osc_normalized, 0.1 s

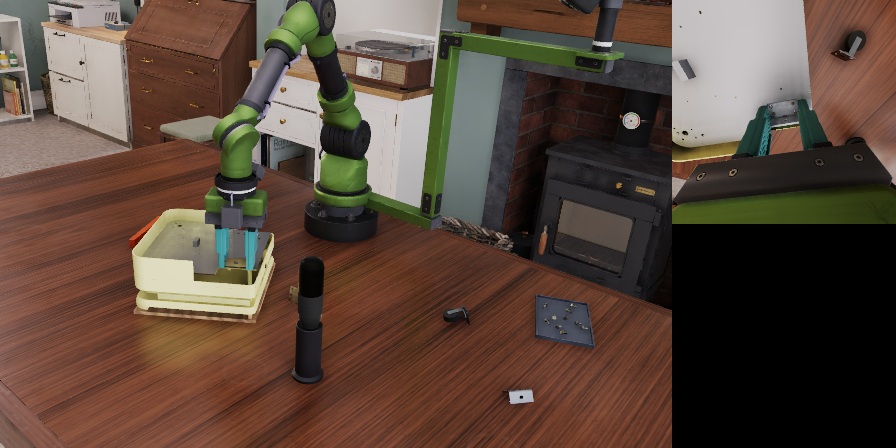R 409 112 859, 0 -1 -100, -60 80 -1, 36. Camera 1057 870 1362, -70 -59 -40, -66 75 5

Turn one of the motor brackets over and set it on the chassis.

[0.000, 0.000, 0.000, 0.000, 0.000, 0.000, -0.08]
